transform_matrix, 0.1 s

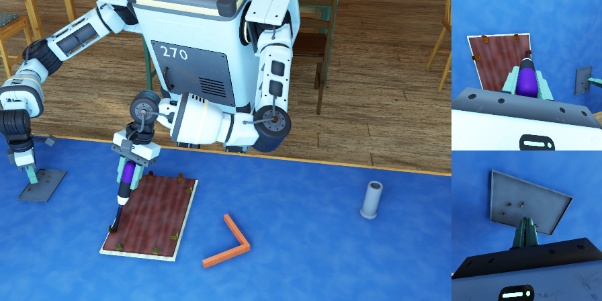R 514 -343 30, 0 0 -100, 68 74 0, 2. L 529 41 164, 32 -18 -93, -3 -98 18, 32. Base. Camera 1200 628 878, -74 -34 -59, -42 91 0
right matrix: -0.736 0.677 0.000 0.514 0.677 0.736 0.000 -0.343 0.000 0.000 -1.000 0.030; gripper: 0.002
left matrix: 0.946 -0.032 0.322 0.529 0.028 -0.983 -0.181 0.041 0.323 0.181 -0.929 0.164; gripper: 0.032
base: 0.000 0.000 0.000

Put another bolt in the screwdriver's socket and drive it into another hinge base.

right matrix: -0.736 0.677 -0.001 0.513 0.677 0.736 0.000 -0.343 0.001 -0.001 -1.000 0.031; gripper: 0.000
left matrix: 0.945 -0.029 0.326 0.528 0.032 -0.983 -0.181 0.041 0.326 0.181 -0.928 0.175; gripper: 0.000
